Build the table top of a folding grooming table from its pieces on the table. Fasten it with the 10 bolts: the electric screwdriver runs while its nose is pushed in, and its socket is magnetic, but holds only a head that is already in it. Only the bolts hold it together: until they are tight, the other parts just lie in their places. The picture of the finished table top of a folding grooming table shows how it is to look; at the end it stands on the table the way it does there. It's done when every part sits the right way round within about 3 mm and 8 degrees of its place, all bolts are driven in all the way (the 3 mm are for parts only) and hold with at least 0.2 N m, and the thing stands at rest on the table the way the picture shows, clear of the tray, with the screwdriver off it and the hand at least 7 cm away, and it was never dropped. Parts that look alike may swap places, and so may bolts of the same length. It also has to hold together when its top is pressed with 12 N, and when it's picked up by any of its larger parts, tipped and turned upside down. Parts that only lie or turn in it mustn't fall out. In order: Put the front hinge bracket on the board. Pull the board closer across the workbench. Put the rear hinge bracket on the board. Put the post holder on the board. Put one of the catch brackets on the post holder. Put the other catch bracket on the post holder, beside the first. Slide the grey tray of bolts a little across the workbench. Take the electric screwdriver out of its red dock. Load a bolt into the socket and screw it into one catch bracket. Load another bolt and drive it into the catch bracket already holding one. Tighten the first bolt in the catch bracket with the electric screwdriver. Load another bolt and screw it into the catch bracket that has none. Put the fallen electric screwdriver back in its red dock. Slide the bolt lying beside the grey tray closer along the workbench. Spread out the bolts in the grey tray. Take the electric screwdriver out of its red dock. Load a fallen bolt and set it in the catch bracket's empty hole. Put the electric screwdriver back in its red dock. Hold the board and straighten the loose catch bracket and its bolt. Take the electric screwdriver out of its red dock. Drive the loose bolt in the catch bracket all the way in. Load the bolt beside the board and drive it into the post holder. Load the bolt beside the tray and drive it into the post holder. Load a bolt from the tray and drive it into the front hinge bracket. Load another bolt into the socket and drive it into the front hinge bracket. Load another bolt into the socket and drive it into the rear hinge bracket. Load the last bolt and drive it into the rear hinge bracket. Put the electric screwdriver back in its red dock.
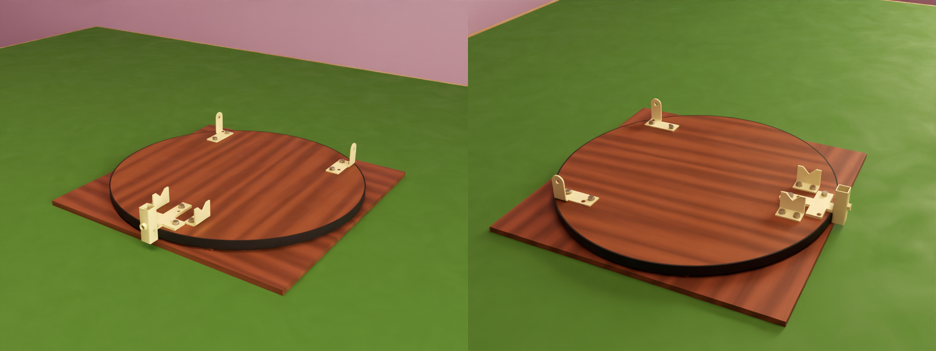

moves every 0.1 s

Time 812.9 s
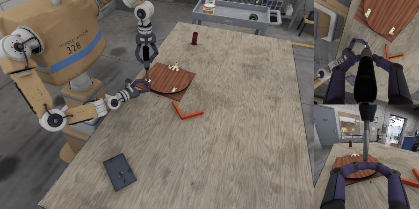C545 R486672468574498567568500426000t500495629i500504630e390656388 L485637468501600497599499512023t500520646i500479646e468552522

R499499501
hold
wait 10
R499499500
hold
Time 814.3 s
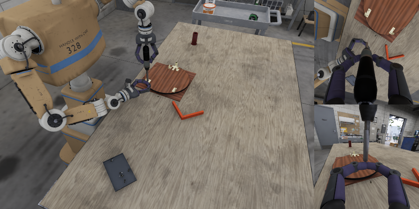C545 R486672468574498567567500426000t500495629i500504630e390657388 L485637468501600497599500512023t500520646i500479646e468552522

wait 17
Rt500506496i500490493
Rt500500498i500497496
Rt500492500i500507499
Rt500489501i500511501
Rt500490503
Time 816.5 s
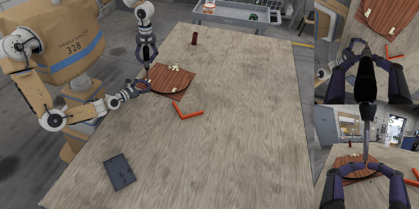C545 R486672468574498567567500426003t500489629i500509629e390657388 L485637468501600497599500512023t500520646i500479646e468552522

Rt500495501
hold
hold
hold
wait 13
